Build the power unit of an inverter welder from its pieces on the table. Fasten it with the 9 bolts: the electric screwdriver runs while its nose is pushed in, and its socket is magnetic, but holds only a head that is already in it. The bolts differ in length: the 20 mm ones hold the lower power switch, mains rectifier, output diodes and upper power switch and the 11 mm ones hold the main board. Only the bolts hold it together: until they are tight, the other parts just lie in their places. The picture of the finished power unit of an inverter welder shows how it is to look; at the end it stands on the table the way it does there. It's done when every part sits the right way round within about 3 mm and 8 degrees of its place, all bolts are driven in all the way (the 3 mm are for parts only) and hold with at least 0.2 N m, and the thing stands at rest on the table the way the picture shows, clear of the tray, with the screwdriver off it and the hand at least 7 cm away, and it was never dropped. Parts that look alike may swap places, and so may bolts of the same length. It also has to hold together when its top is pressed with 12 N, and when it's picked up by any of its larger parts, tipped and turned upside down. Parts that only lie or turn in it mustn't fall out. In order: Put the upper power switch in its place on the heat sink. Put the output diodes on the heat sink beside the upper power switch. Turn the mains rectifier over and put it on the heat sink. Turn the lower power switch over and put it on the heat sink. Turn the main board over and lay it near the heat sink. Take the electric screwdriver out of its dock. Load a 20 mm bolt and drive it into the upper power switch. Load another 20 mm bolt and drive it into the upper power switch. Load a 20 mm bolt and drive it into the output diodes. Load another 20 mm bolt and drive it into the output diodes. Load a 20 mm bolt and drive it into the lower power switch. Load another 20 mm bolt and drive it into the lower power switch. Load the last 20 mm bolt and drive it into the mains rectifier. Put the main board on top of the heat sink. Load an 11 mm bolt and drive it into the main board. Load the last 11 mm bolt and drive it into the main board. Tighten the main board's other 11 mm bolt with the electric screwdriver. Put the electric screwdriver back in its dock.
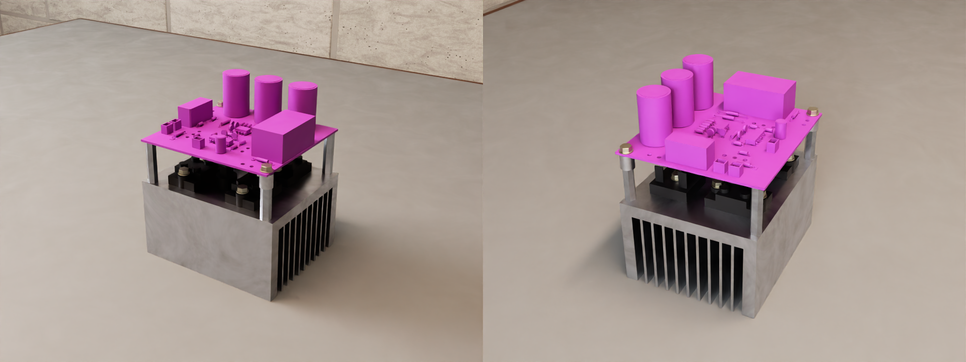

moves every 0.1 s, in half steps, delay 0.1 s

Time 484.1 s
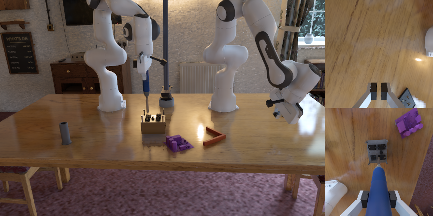C520 R475578574500600501488501401032e419484670 L637630564468589534477458588007e591497601

L555512587489476473500e510474541
L551514591489476475500
L550516594490474477500
L549516594490474477500
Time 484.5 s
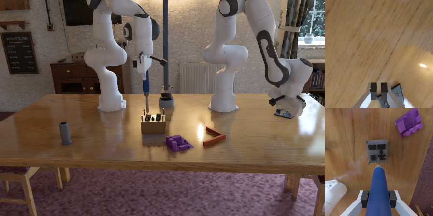C520 R475578574500600501488501401032e419484670 L649633583479595521454471584007e595493609

L551516591488474477500
L551520591488474479500
L549522590488474481500
L545522586488476481500
